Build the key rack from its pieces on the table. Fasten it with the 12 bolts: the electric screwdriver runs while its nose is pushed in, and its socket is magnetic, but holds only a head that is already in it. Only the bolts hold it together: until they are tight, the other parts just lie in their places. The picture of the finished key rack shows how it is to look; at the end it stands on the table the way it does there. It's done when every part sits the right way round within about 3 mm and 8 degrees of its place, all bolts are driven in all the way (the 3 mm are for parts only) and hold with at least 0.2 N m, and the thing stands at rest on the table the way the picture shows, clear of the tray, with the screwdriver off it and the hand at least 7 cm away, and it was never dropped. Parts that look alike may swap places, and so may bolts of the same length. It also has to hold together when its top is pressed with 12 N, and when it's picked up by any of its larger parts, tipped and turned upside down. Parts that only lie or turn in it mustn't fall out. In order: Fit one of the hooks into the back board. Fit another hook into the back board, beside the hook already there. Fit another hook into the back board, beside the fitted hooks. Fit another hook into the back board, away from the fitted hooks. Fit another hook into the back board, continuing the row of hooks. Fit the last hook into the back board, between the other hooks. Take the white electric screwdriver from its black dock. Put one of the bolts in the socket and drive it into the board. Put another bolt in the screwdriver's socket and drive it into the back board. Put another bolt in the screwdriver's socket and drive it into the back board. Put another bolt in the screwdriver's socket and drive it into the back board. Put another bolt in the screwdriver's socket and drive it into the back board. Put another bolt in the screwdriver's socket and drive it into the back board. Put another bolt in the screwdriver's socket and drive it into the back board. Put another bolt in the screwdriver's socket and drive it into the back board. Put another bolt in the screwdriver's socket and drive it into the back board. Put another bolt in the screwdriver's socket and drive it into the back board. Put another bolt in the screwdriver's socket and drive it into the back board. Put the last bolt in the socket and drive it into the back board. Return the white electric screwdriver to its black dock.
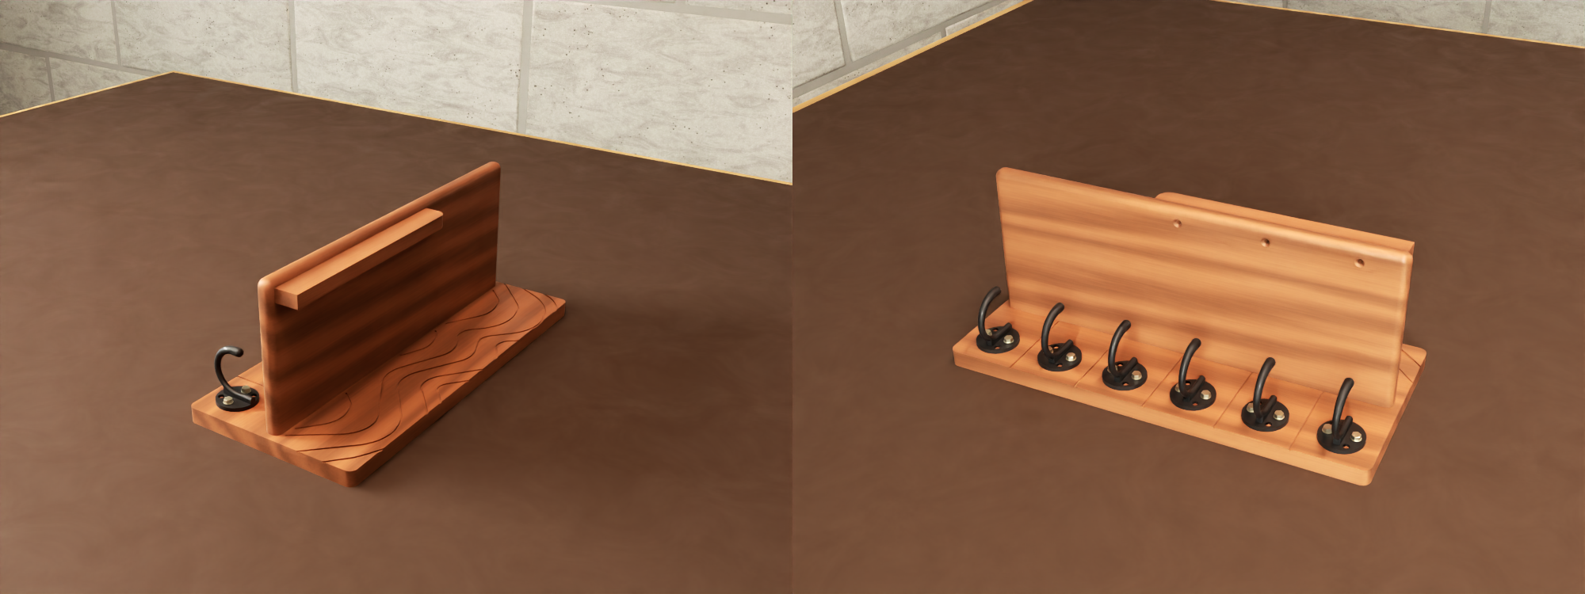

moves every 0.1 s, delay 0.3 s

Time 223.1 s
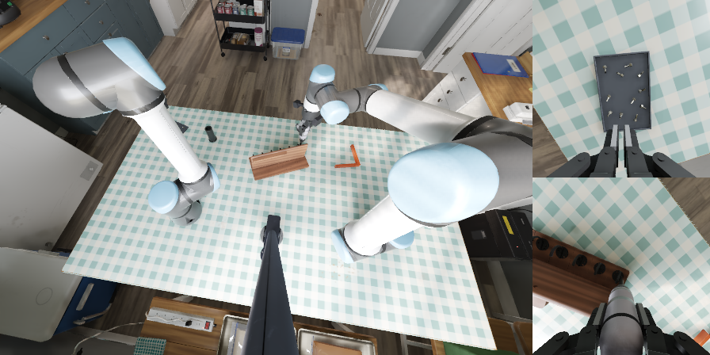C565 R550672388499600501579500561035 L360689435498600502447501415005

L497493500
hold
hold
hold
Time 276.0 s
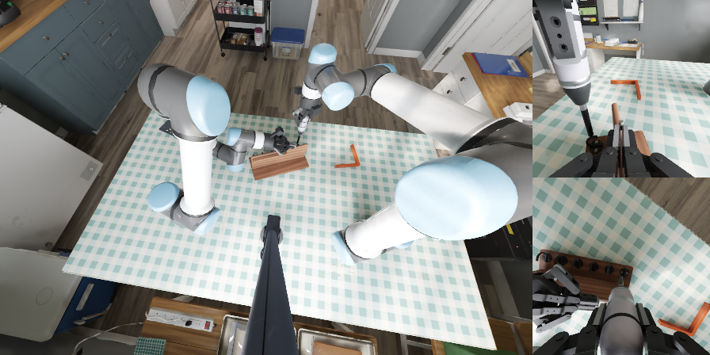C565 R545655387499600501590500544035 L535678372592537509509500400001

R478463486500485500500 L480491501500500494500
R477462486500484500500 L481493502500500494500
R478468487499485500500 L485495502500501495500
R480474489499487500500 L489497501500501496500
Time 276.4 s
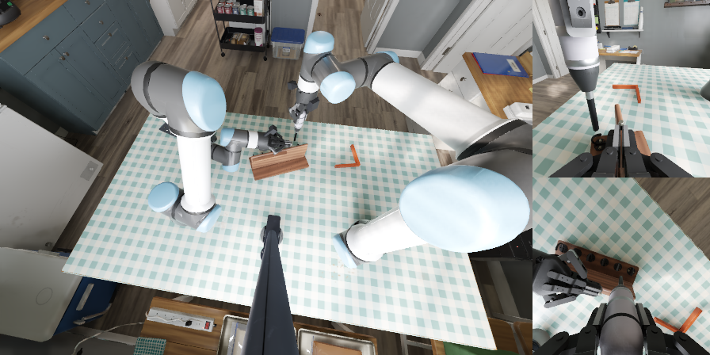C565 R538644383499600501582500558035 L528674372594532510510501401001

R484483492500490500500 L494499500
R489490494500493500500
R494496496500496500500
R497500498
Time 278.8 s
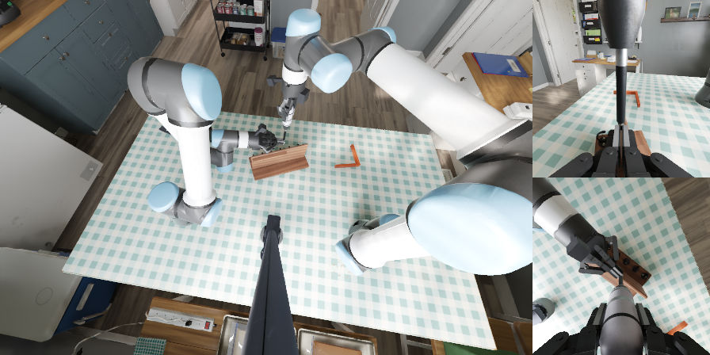C565 R524630373499600501561500580035 L521671373597524509510500400001

R502500500499497500500
R501500502499497500500
R500500502500497499500
R499500501
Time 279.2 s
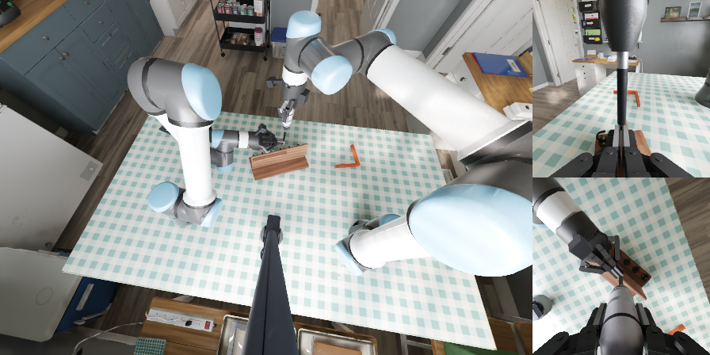C565 R524631373498600501557500582035 L521671373596525509510500400001

R498500500
R499501500500504501500
R500501499500509501500
R500501499500512501500
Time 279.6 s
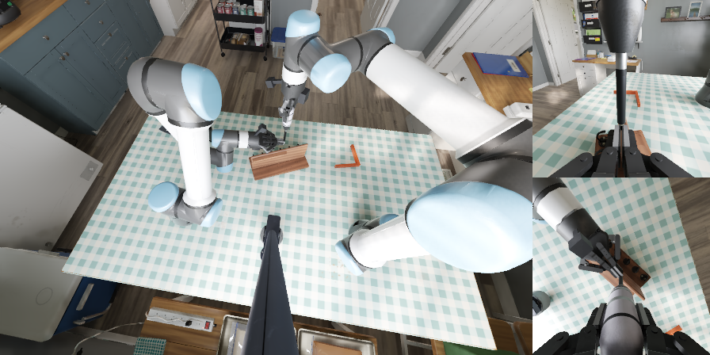C565 R524631373500600501554500584035 L521671373596525509510500400001

R500501499500512501500
R500501499500508500500
hold
R500500500
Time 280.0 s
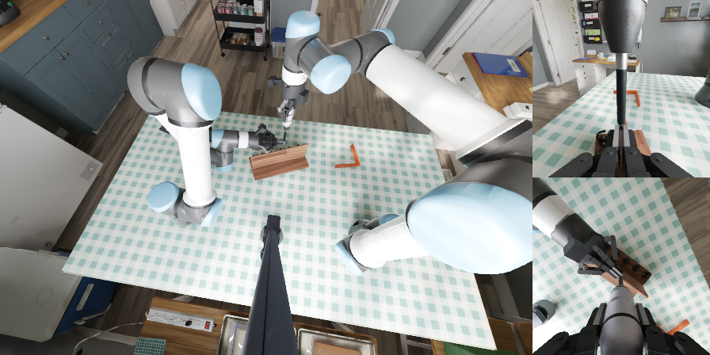C565 R524631373499600501565500576035 L521672373596525509510500400002

hold
hold
hold
hold
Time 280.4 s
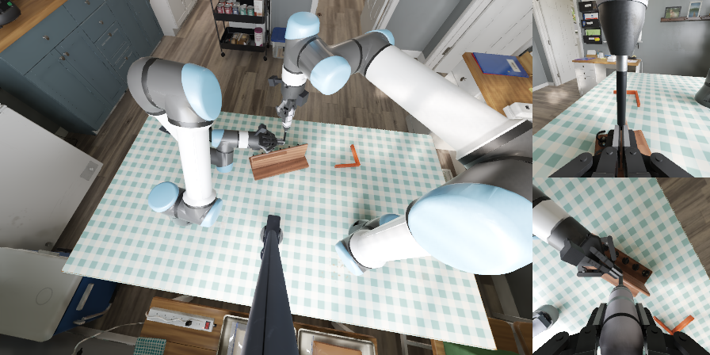C565 R524631373500600501568499573035 L521671373596525509510500400002

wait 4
L500500500500500500514
L500500500500500500504
hold
hold
L499500500
R501498501 L497500500
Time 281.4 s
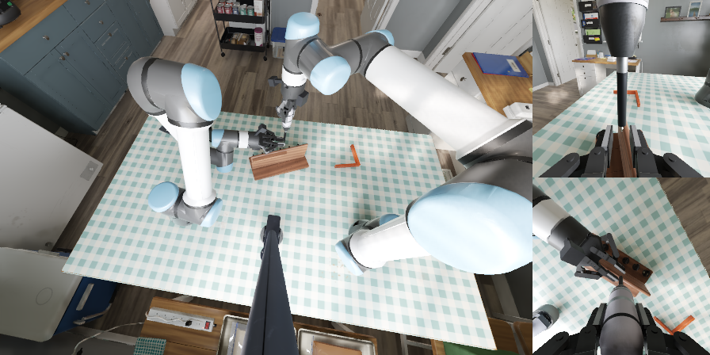C565 R524632373500600501568500573035 L521671373596525509510500400016

R502499502 L493499501501500500500
R506503504 L486498502504501502500
R509509506 L479497504507502504500
R513516510 L471496509510504507500
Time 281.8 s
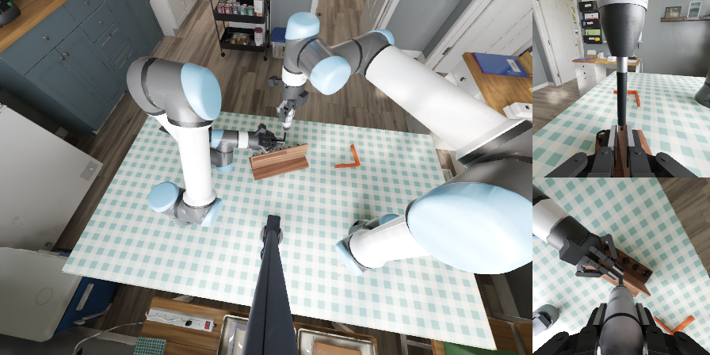C565 R524632373499600501568500573035 L520671373596525509510500400010

R515523512 L465496512514505510500
R516526513 L464497512515506511500
R516526512 L466498511515506512500
R516527512 L464498512517507513500
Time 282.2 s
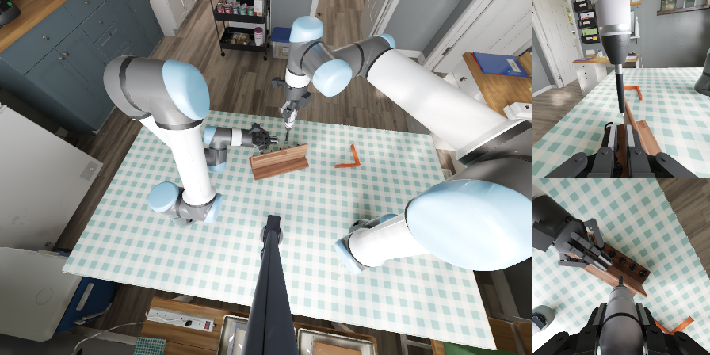C565 R528636376499600501568500573035 L511670376595528509506510401010

R513530510 L459498513519508515500
R511532509 L454499515520510517503
R508530506 L450500516521512518503
R505526504 L448501517521514518503
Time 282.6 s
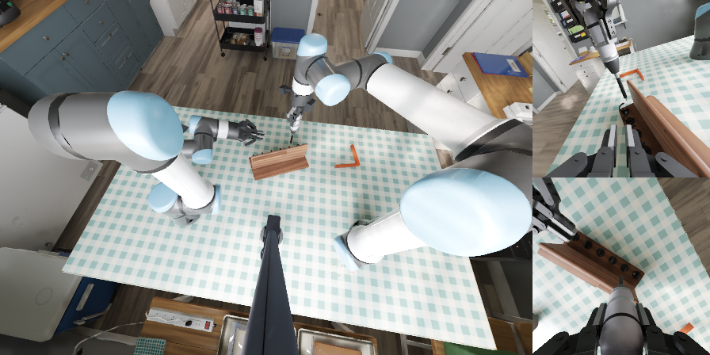C565 R535648382499600501568500573035 L496669382592539508494534406010

R501520502 L447502520521516519495
R499515501 L447504522520517519500
R499509500500500501500 L448507521519518518500
R499506499 L449509519518519517500
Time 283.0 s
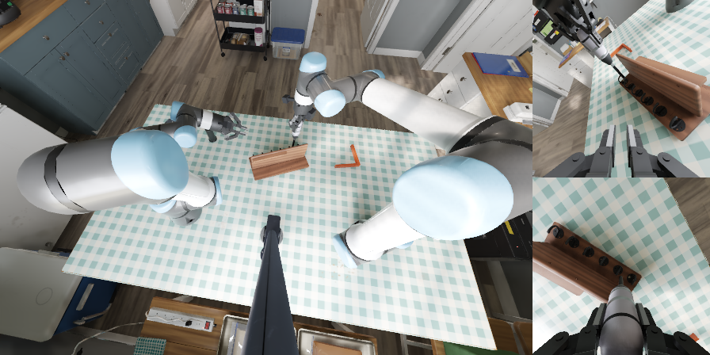C565 R539661385499600501568500573035 L475669389583555509470558425013

L448511519517521517500
L449513519516521517500
L449514520515522518500
L450513521514522517500
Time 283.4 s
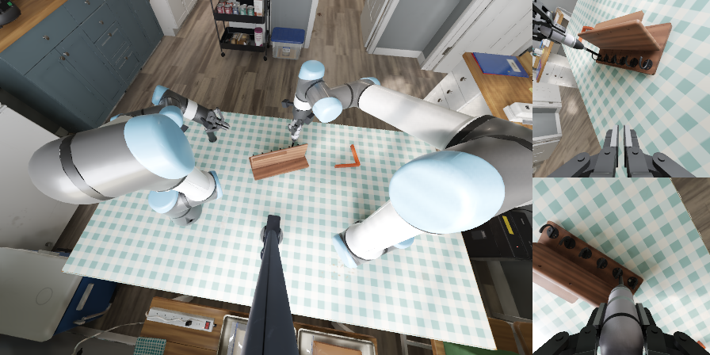C565 R539667385498600501568500573035 L453672398570571508439566456006

L449513521513523517500
L448515521512524517500
L449516520511525516500
L449518520510525516500
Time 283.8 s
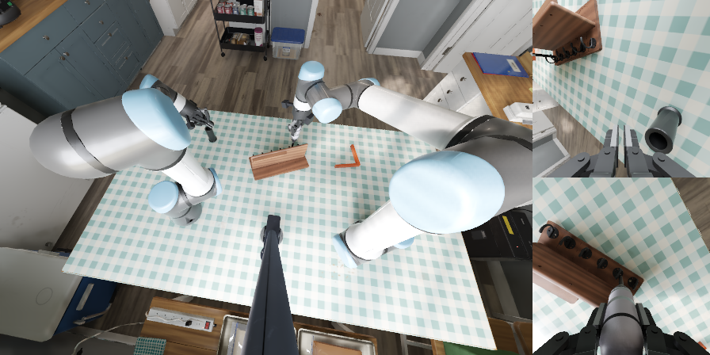C565 R539667385498600501568500573035 L431677406555584506417555494006

L450519520509525516500
L450521519507526516500
L451522518506526516500
L454521519505525516500
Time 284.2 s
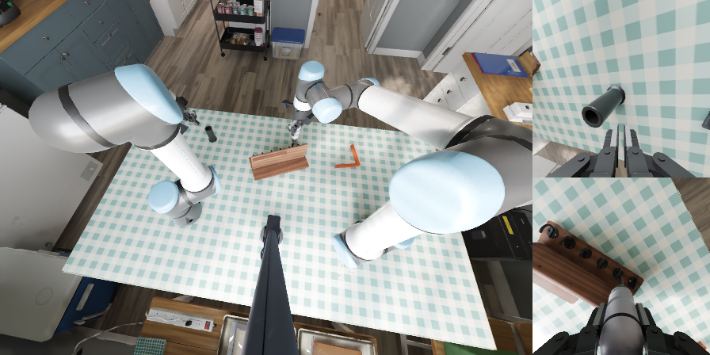C565 R539667385499600501568500573035 L409684414537593504412533535006

L459522518504523514500
L465523516503520512500
L475521511502514509500
L484518508501509507500
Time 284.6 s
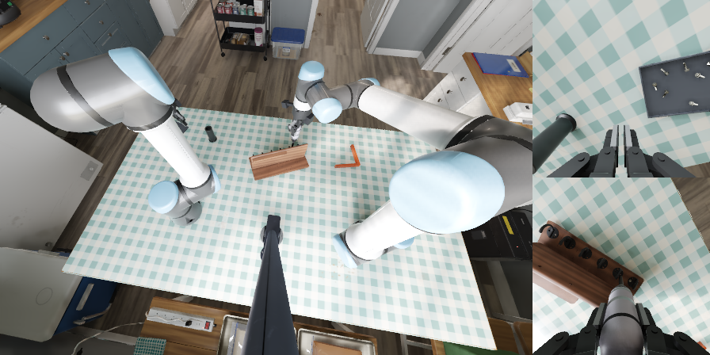C565 R539667385499600501568500573035 L389693422518598502428512568006

L491513505501505504500
L496508503
L499503502
hold
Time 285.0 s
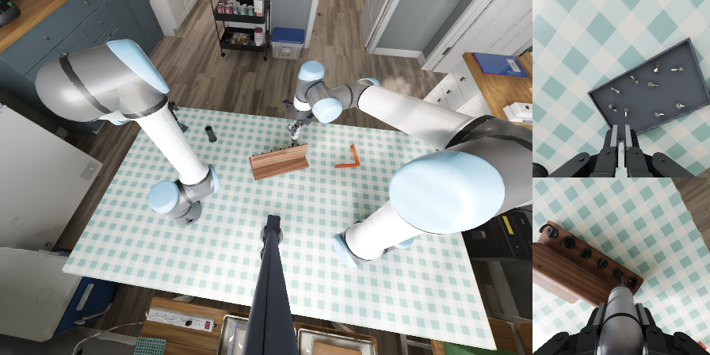C565 R539667385499600501568500573035 L378702427507600502445502583006

hold
hold
L500500500500500501500
hold
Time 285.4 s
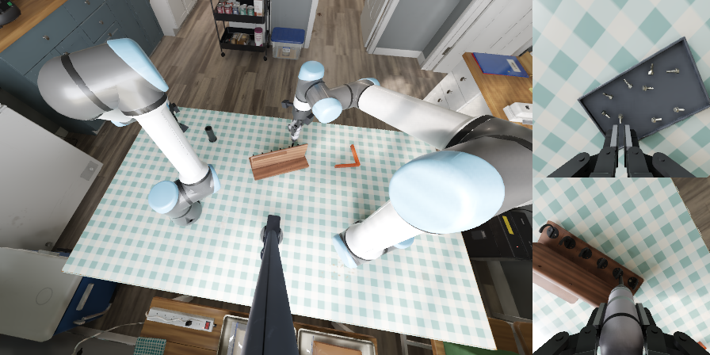C565 R539667385499600501568500573035 L377704428505600502446501584006

hold
hold
hold
hold
hold
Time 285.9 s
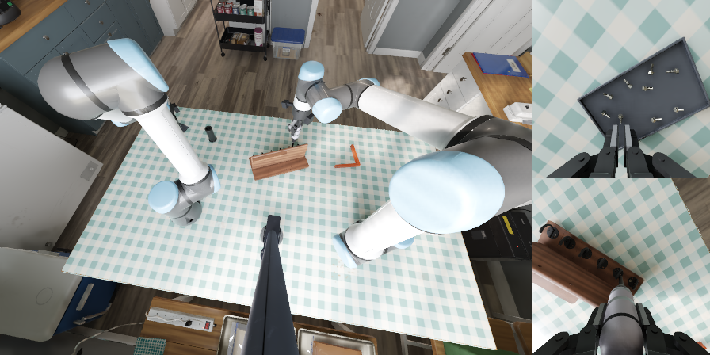C565 R539667385499600501568500573035 L377704428504600502446500584006

hold
hold
hold
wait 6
R499500501 L500502500
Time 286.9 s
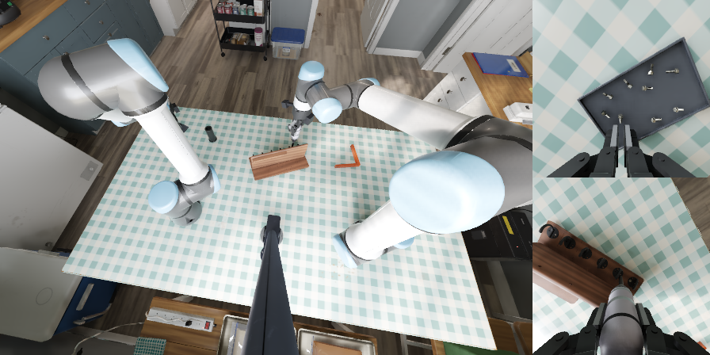C565 R539667385499600501568500573035 L377704428504600502446500584006

R499501501 L500503500
R499502500 L500505500500499500500
R499502500 L500506500
R499503500 L500507500
R500503500 L500506500
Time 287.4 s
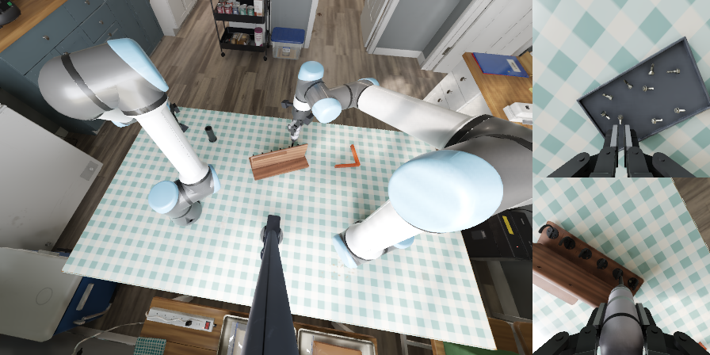C565 R538667385499600501568500573035 L377705428504600502446500584006

R500502500 L500505500
R500501500 L500503500501500500500
R500501500
L500501500500500500495
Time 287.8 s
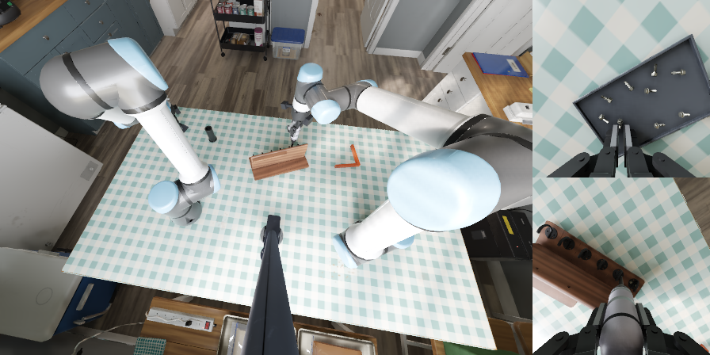C565 R538669385499600501568500573035 L377707428504600502445500584006

hold
hold
hold
hold
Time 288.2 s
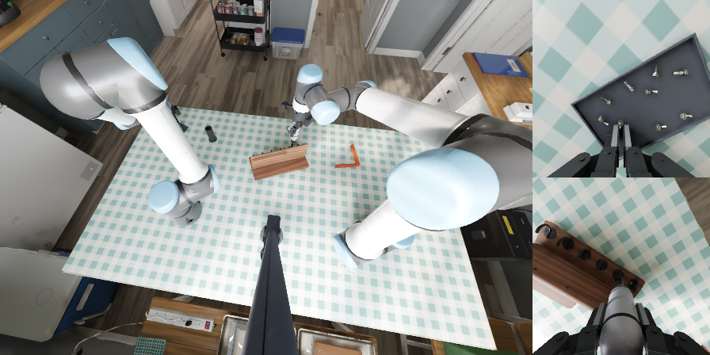C565 R538669385499600501568500573035 L377708428504600503445500584002

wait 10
R500500500 L500499499
R500501500 L500496499
R500503500 L502489499500499499500
R500504500 L504483499500497499500
R500504499 L509477497500494497500
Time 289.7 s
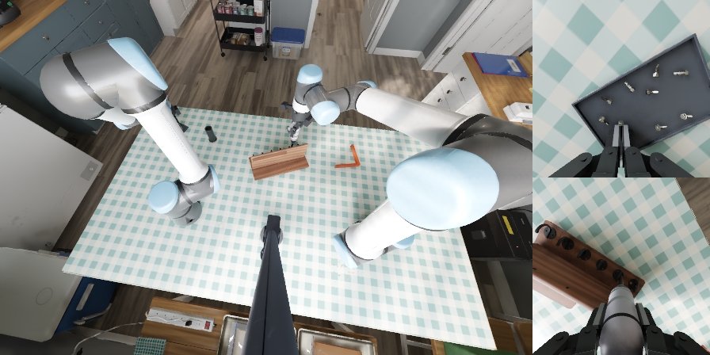C565 R538670385499600501568500573035 L377708428504600503445500584002

R500505499 L516473494499490495500
L524471492498485493500
R500504500 L532471489498481491500
L538472486497479489500
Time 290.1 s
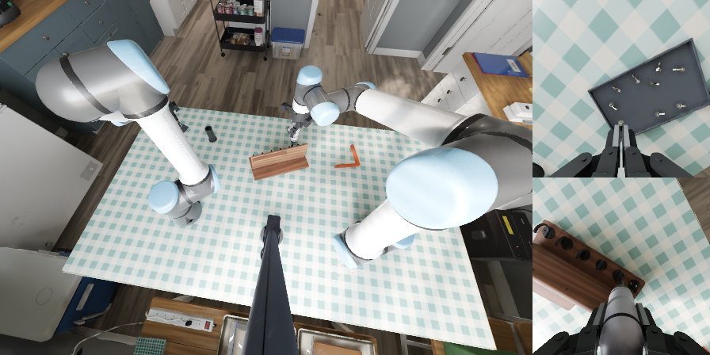C565 R538671385499600501568500573035 L380699426507600503440502580002

L542473484496478488500
L546475483495477488500
R500504500 L547478483494476488500
L547482482493477487500
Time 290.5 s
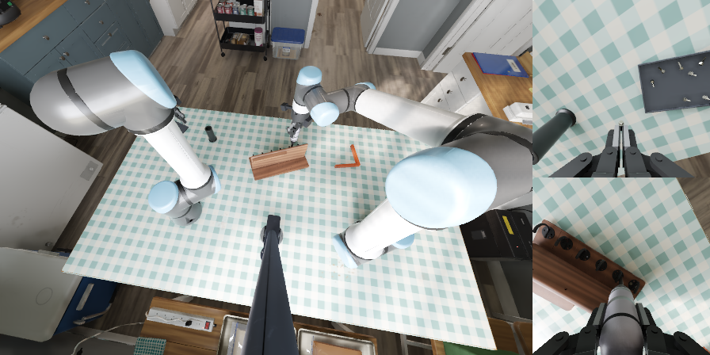C565 R538671385499600501568500573035 L394687421519598504421513559002

R500504500 L548483482493478487500
L550484482492478487500
R500504499 L551485481490478487500
L550487481489478487500
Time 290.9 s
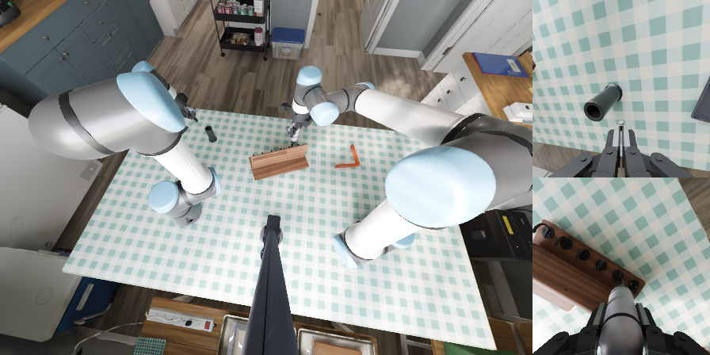C565 R538671385499600501568500573035 L414678413534594505409532527002

L549489482489479486500
R500504500 L550491481489479486500
L549492481488480487500
R500504500 L551492481487480487500
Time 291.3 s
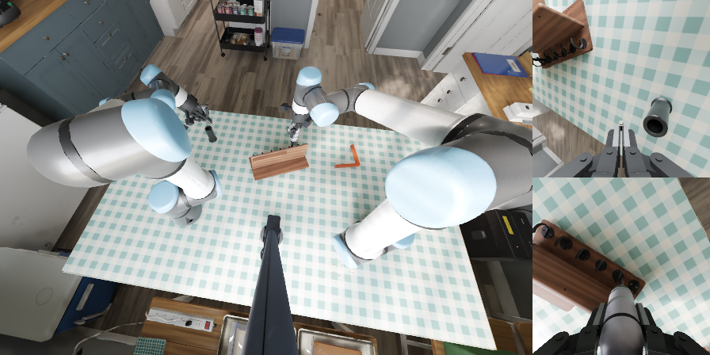C565 R538671385499600501568500573035 L436672405548587506413549491002

L551493482486481486500
L552493481485481486500
L552493480485482486500
R500504500 L551495480484483486500
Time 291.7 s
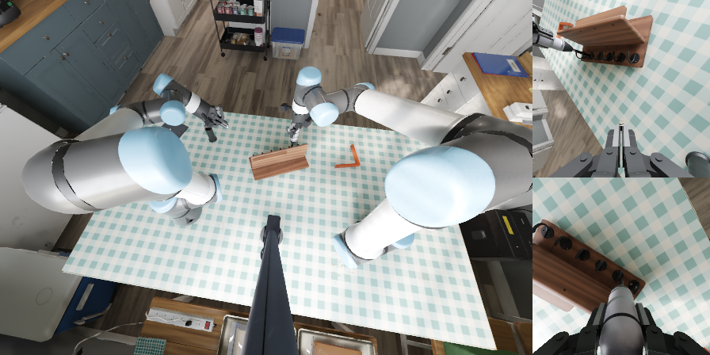C565 R538672385499600501568500573035 L457668396561579507431558457002

L550498480483483486500
L550499481483484486500
L551499481482484486500
L551501482482485486500
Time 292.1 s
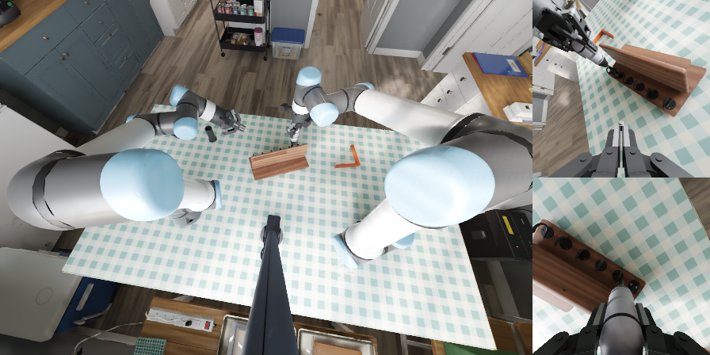C565 R538672385499600501568500573035 L479665388573568507457554428002

L549504482482487485500
L548508482481488485500
L546512482481489485500
L541516484482490486500
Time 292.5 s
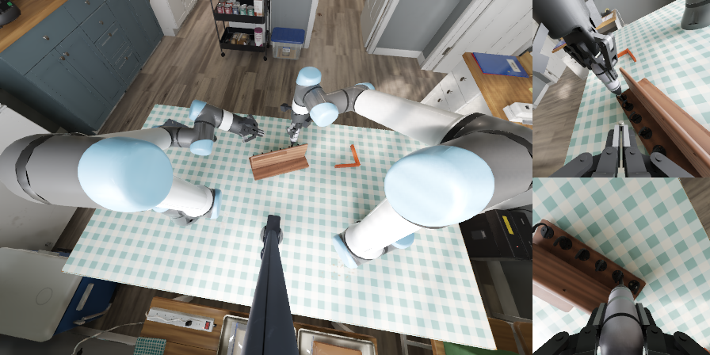C565 R538672385499600501568500573035 L501666380582556508484537408002

L534518487484492488500
L524518491489495490500
L516517494492497493500
L509513496495498496500
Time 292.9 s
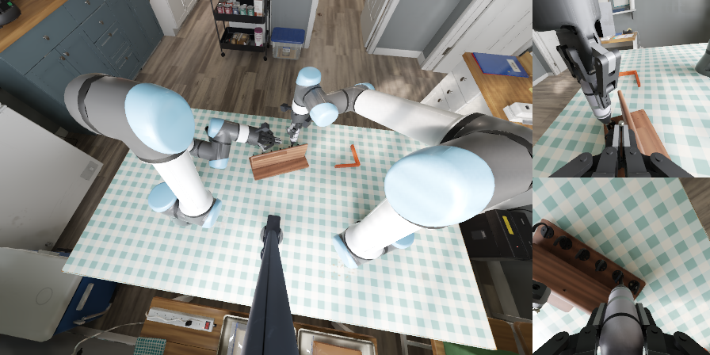C565 R538672385499600501568500573035 L519671372589544509505511401002

L504508498498499498500
L501504500
hold
hold
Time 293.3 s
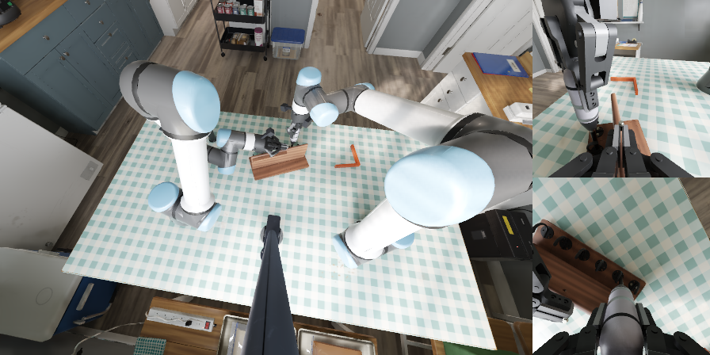C565 R538672385499600501568500573035 L525677370592538509510500400002

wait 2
L500501500
hold
L499502500
L499502500
L500502500
